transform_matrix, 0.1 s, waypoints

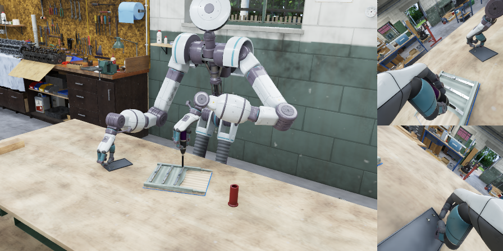R 762 -215 777, 0 0 -100, 99 13 0, 0, tips 25 44 133, 27 72 136, 8 54 93. L 573 156 931, -4 0 -100, -98 21 4, 23, tips 21 -30 153, 35 -71 154, 9 -75 154. Base. Camera 1921 1086 1608, -79 -52 -33, -56 83 3
right matrix: -0.128 0.992 0.000 0.762 0.992 0.128 -0.001 -0.215 -0.001 0.000 -1.000 0.777; gripper: 0.000; thumb: 0.025 0.044 0.133; index: 0.027 0.072 0.136; middle: 0.008 0.054 0.093
left matrix: -0.207 -0.978 -0.037 0.573 -0.978 0.207 0.003 0.156 0.005 0.036 -0.999 0.931; gripper: 0.023; thumb: 0.021 -0.030 0.153; index: 0.035 -0.071 0.154; middle: 0.009 -0.075 0.154
base: 0.000 0.000 0.000

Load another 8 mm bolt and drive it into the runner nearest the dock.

right matrix: -0.137 0.991 0.012 0.762 0.991 0.137 -0.008 -0.214 -0.010 0.011 -1.000 0.777; index: 0.027 0.073 0.136; middle: 0.009 0.054 0.093
left matrix: -0.207 -0.978 -0.036 0.573 -0.978 0.207 0.002 0.156 0.005 0.036 -0.999 0.932; gripper: 0.008; thumb: 0.025 -0.066 0.141; index: 0.031 -0.057 0.149; middle: 0.007 -0.055 0.143
